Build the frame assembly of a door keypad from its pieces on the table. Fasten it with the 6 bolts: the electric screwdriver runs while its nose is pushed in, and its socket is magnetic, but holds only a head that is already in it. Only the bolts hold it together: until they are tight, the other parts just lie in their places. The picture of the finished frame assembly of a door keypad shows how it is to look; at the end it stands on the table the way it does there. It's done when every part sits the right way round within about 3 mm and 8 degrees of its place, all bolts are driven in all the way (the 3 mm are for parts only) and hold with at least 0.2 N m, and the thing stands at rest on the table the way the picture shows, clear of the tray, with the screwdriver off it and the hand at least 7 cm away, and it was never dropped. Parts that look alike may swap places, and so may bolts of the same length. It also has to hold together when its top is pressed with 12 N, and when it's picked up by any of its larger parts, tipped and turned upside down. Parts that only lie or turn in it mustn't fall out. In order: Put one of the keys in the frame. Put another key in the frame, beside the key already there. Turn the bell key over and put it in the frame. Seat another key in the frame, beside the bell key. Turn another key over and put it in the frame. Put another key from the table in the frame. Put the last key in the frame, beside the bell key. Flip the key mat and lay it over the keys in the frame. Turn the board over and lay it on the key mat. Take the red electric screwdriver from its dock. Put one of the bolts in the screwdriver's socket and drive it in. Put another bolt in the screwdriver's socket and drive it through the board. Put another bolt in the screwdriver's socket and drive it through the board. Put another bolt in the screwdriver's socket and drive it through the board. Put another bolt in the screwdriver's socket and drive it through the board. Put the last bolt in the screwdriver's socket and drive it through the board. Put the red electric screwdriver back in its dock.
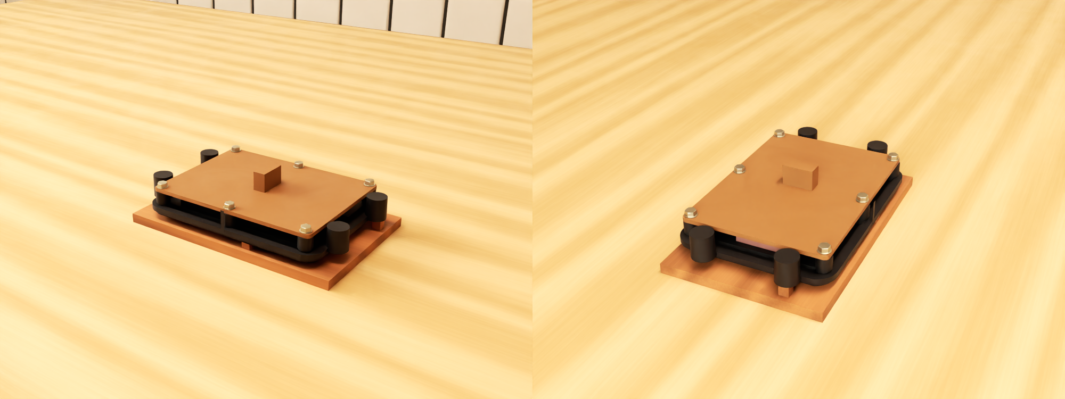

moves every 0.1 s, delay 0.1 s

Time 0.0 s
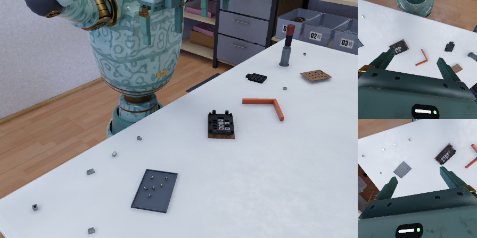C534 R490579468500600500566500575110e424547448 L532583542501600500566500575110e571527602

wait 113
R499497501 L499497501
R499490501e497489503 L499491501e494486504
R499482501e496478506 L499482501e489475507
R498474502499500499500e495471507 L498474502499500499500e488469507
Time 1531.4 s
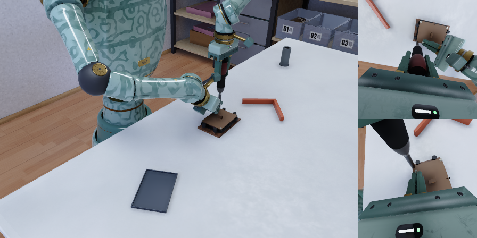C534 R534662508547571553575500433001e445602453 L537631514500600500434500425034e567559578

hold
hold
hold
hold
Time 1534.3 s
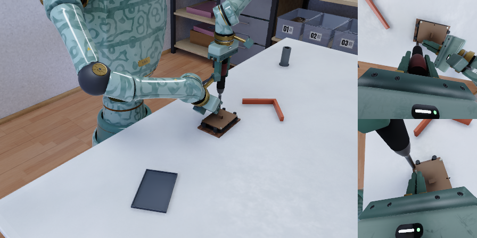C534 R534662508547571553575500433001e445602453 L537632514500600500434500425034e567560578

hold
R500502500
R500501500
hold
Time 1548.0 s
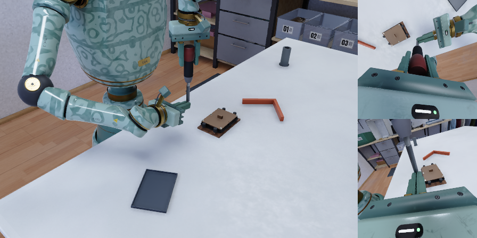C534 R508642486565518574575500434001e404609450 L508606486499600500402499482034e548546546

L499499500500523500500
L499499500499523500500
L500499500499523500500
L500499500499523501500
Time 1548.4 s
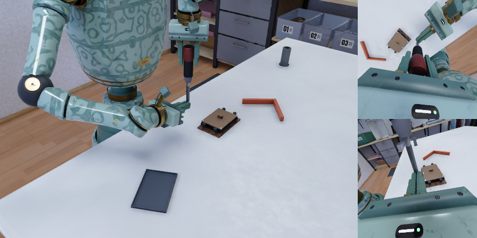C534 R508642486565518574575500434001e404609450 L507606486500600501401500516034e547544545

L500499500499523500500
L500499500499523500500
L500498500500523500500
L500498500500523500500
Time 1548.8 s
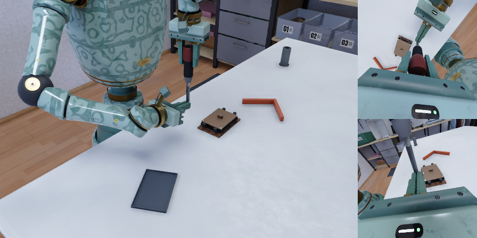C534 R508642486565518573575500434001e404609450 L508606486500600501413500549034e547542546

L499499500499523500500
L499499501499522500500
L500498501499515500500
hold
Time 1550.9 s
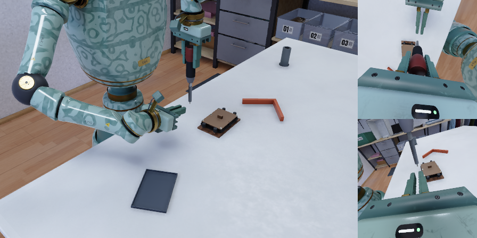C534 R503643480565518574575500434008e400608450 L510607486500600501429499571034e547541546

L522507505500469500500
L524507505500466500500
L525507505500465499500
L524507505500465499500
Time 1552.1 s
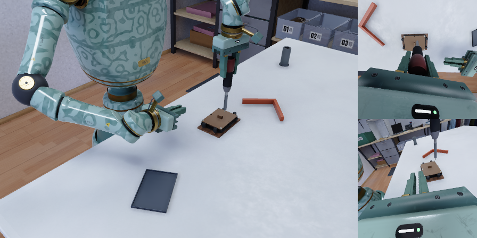C534 R503643480565518574575500434008e400608450 L540619492499600500422499437034e560554560

L508514502500488500500
L503512501500494500500
L501509501
L500505501
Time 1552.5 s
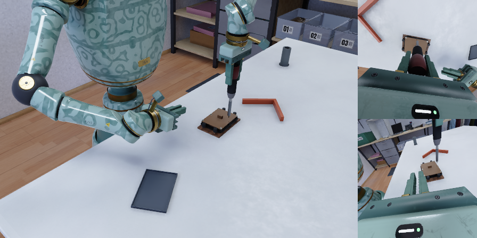C534 R503643480565518574575500434008e400608450 L543624492499600500433499425034e561558562

hold
hold
hold
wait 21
R501500501499500500492
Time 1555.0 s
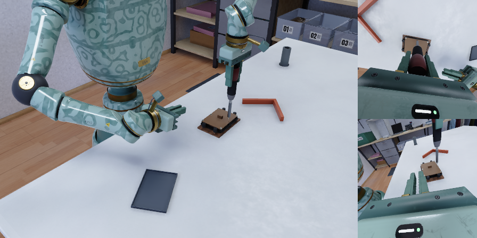C534 R503643480565518574575500434008e400608450 L543626492499600500433499426034e561559562

R506501501498501501500
R513504502497503503500
R523508503495506505500
R532512504494508507500
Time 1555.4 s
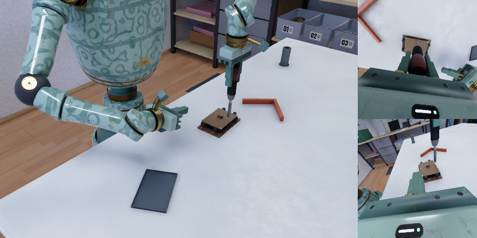C534 R506644481566521572574500432000e402608449 L543626492499600500433499426034e561559562

R540516504492509509500
R543518505491509509500
R540518507492509508500
R534517510494507506500
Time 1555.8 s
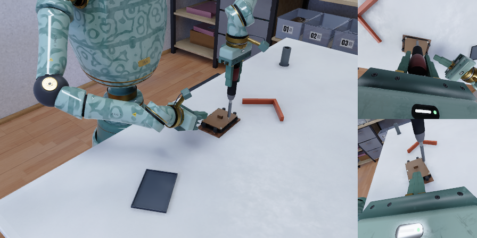C534 R522650483571536561565501424000e415609449 L543626492499600500433499426034e561559562

R529517513497504503500
R523516513498502501500
R515513512
R509509508
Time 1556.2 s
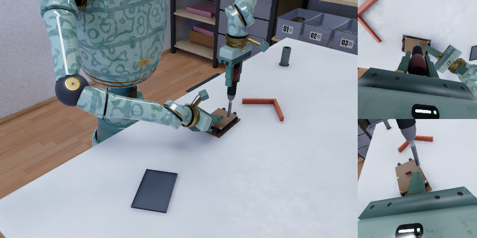C534 R536658488572543554560500420000e427611453 L543626492499600500433499426034e561559562

R504507505
hold
R500501500
hold
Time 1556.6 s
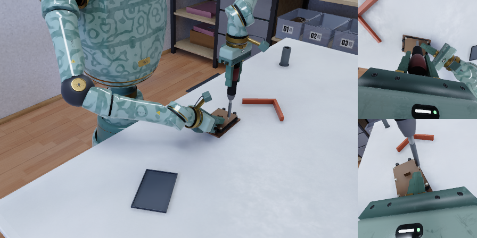C534 R538661490572543554560500420000e430612456 L543626492499600500433499426034e561559562

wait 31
R500501501
R500502501
R499502500
R499501500
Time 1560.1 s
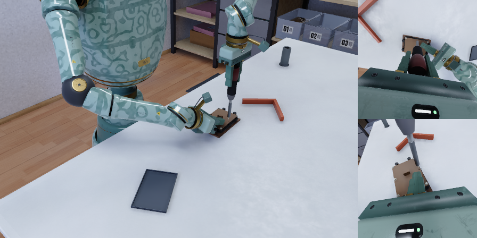C534 R538661490572543554560500420000e431613456 L543626492499600500433499426034e561559562

R499502501
hold
hold
hold
R499501500500500501500
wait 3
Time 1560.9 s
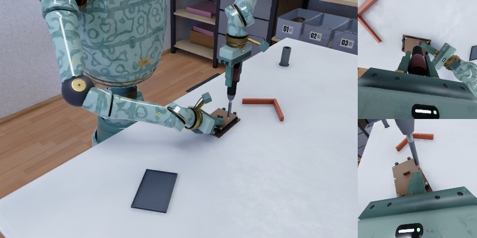C534 R538661490572543554560500420000e430613456 L543626492499600500433499426034e561559562

R500501501
hold
L500499501
L500500501
L500501501
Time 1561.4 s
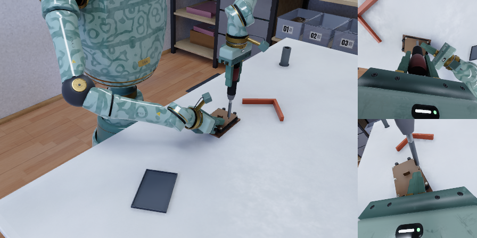C534 R538661490572543554560500420000e431613456 L543626492499600500433499426034e561559562

L500502500
L500503500
L500503501
L500503501
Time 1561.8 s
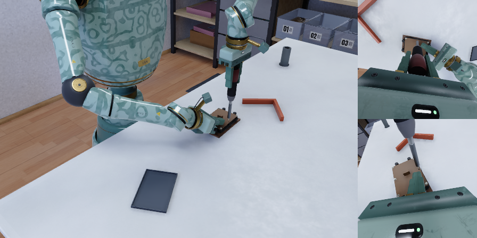C534 R538661490572543554560500420000e431613456 L544628492499600500433499426034e561560562

L500503501
L500502500
L500502500
L500502500
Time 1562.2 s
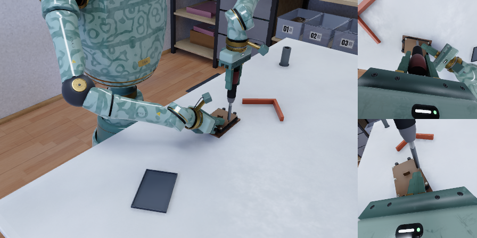C534 R538661490572543554560500420000e431613456 L544629493499600500433499426034e561561562

L500502500
L500502500
L500502500
L500499500
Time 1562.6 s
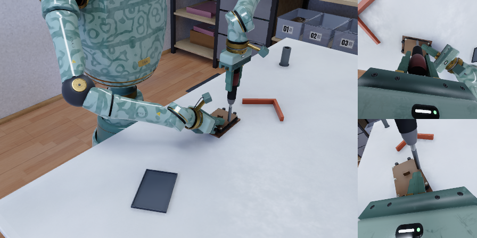C534 R538661490572543554560500420000e431613456 L544631493499600500433499425034e561562562

hold
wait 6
L500500501
L499502501
L499504500
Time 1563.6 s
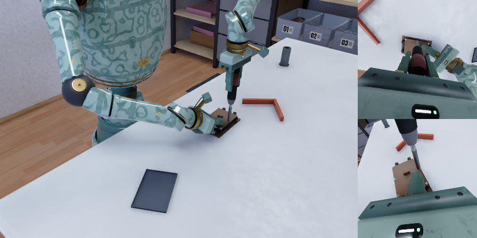C534 R538661490572543554560500420000e431613456 L544631493499600500433499426034e561562562

L500505500
L500504500500500500500
L500504501
L500504501
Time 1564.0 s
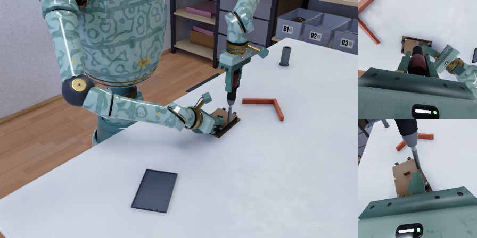C534 R538661490572543554560500420000e431613456 L544631493499600500433499425034e561562562

L500504500
hold
hold
L500504500
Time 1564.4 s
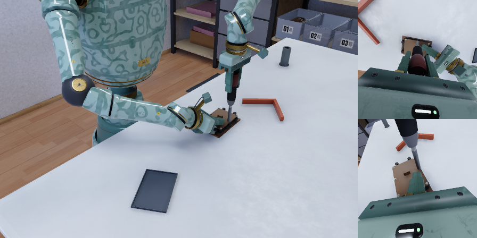C534 R538661490572543554560500420000e431613456 L544632493499600500433500425034e561562562

hold
hold
hold
hold
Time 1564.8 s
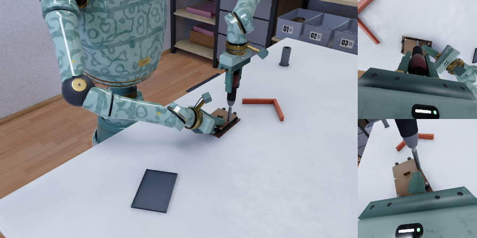C534 R538661490572543554560500420000e431613456 L544632493499600500433500425034e561562561

L500504501
hold
hold
L500504500
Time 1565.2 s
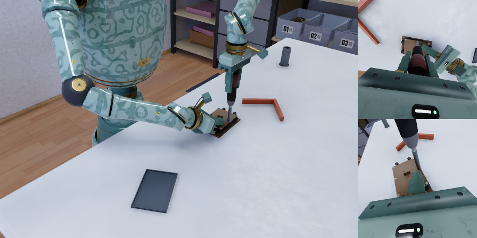C534 R538661490572543554560500420000e431613456 L544632493499600500433499425034e561563562

hold
hold
hold
hold
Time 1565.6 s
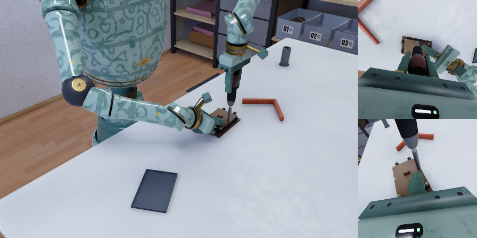C534 R538661490572543554560500420000e431613456 L544632493499600500433500425034e561563562

L500504500
hold
L500504500
hold
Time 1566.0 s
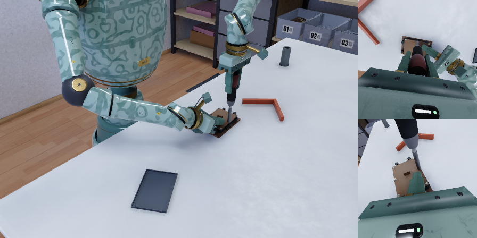C534 R538661490572543554560500420000e431613456 L544632493499600500433500425034e561563561

L500504501
hold
hold
L500504500
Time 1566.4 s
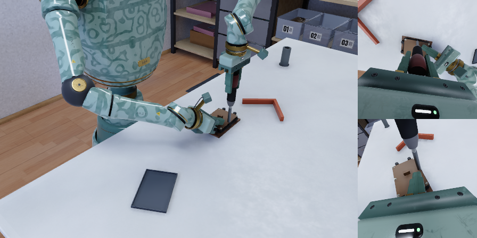C534 R538661490572543554560500420000e431613456 L544632493499600500434500425034e561563562

hold
hold
hold
hold
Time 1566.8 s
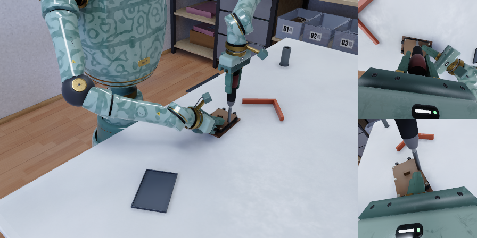C534 R538661490572543554560500420000e431613456 L544632493499600500433500425034e561563561

hold
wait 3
Le500497499
hold
hold
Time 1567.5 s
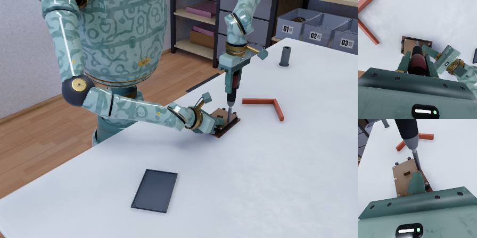C534 R538661490572543554560500420000e431613456 L544632493499600500433500425034e561562561

hold
R500502500
hold
R500501500
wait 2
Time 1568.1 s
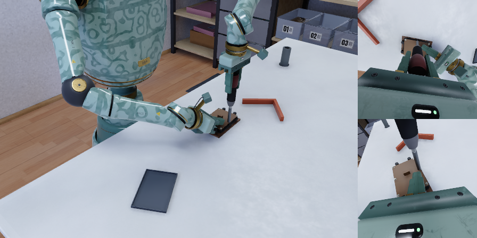C534 R538661490572543554560500420000e431613456 L544632493499600500433500425034e561561561

hold
hold
hold
hold
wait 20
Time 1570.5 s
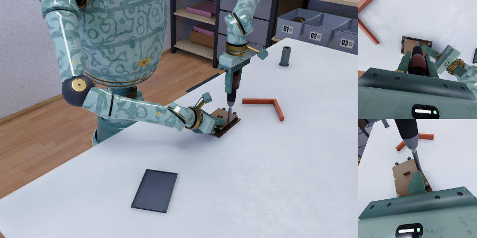C534 R538661490572543554560500420000e431613456 L544632493499600500433500425034e561561561

hold
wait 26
L500503500
L500501500
L500498501
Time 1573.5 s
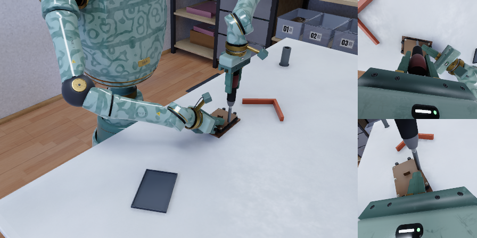C534 R538661490572543554560500420000e431613456 L544632493499600500433500425034e561561561

L500494501
L500487501
L500477501
R497500500 L500470504
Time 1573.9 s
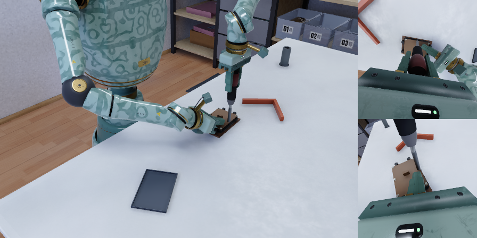C534 R538661490572543554560500420000e431613456 L544630493499600500433499425034e561560562

R495497499 L502469509
R492492495 L509472518
R488487492 L515477527500501500500
R481483488498500502500 L521485537501502500500
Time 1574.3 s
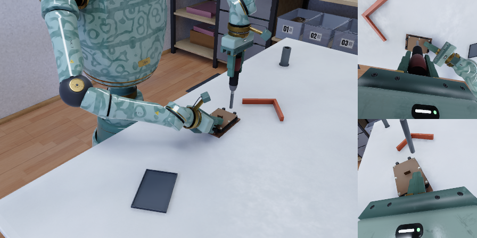C534 R536660489572544554560500420000e429612454 L546618497500600500433499426034e563552567

R474482483496499504500 L526492544501502500500
R468484478495498505500 L528497546500502500500
R462487475494497507500 L528498546500503500500
R459488472492496508500 L527497547
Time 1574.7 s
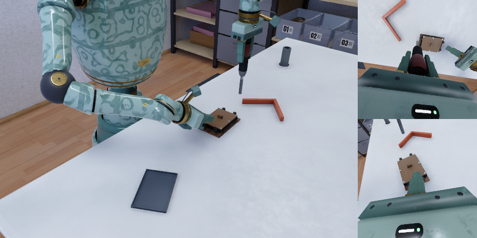C534 R526653482570550552560499420000e419603445 L556614514500600499431499427034e569549585

R458489470491496509500 L526496548501502500500
R458490471491496510500 L527496549501502500500
R458490471492496510500 L527498549501502500500
R458490472492496510500 L527498549500502500500
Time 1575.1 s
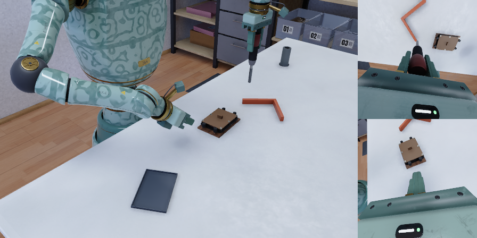C534 R508648469560564548564497423000e407590438 L568612534499600500429499430034e570549606

R458490472492496510500 L527498548500502500500
R458490471491496510500 L527497548501502500500
R458490470492496510500 L526496547501503500500
R458490471492495510500 L527496547
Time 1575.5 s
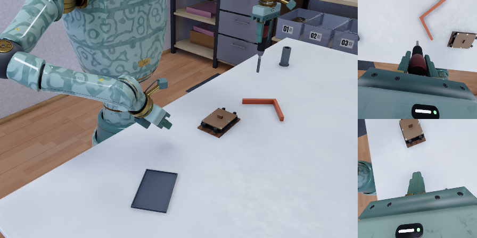C534 R493644459550576543568497427000e396579435 L578612551499600499427499432034e566550625

R459490473492495510500 L527496549501502500500
R462490476493496509500 L527496550501502500500
R467492479494497508500 L525496549500502500500
R476494484496497506500 L526496549500502499500
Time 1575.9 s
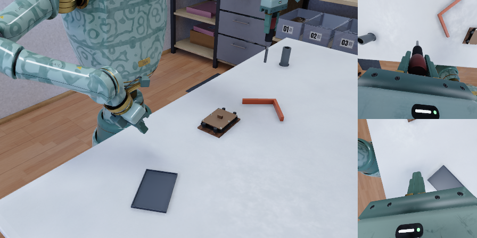C534 R474640446535587535573498431000e386571436 L590610574499600500424499435034e559552639

R485496490497498504500 L528497548501502499500
R492499494 L527498543501502500500
L523498537501502500500
L516498528
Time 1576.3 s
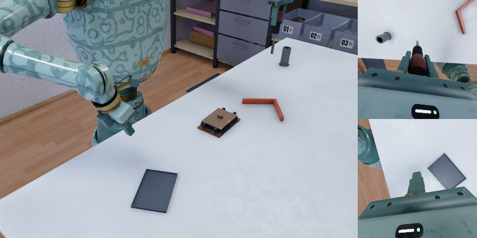C534 R467638441529590531575499433000e383569437 L602609593499600500422499437034e554555647

L509499518
L505499510
hold
hold
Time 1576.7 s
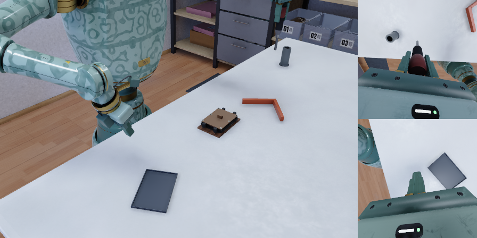C534 R466638441529591531575500433000e383569437 L607609602499600500422500438034e552556649

L499499500
hold
hold
B500505500
B500515500
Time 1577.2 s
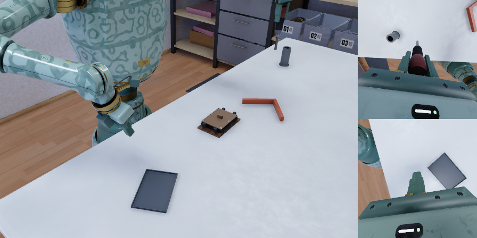C534 R467638441529591531575500433000e383569437 L607609602500600501422500438034e552556649

B500528500
B500538501
B500544501
B500546501
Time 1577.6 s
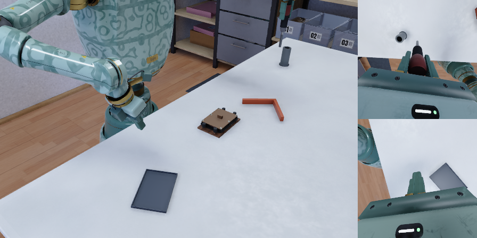C534 R476638451529591532575500434000e390569445 L615609612499600501422500438034e559556657

B500544500
R499499500 B500539500
B500530501
B500518501
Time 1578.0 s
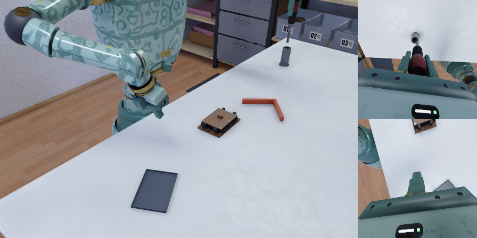C534 R487638464528591531575500434000e402569458 L627609626499600500422500437034e571556671

hold
hold
hold
hold
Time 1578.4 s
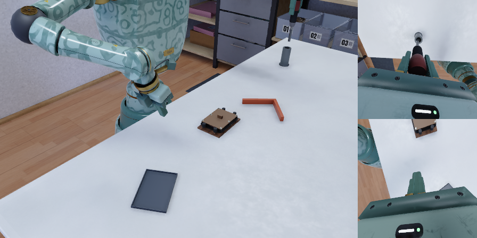C534 R489638466528591532575500434000e405568462 L629609628499600501422500437034e574556675

hold
hold
hold
hold
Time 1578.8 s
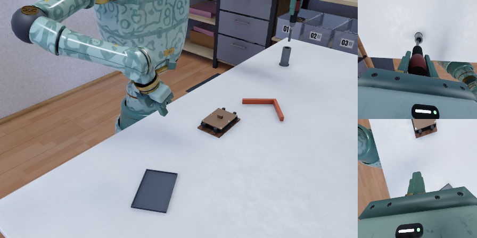C534 R489638466528591532575500434000e406568462 L629609628499600501422500437034e574556675

hold
hold
hold
hold
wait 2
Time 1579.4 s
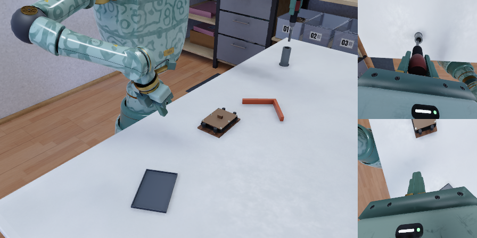C534 R489638466528591532575500434000e405568462 L629609628499600501422500437034e574556675

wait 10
L499499500
L499501499
L499505498
L498511498
L498518498500501500500
L498525499
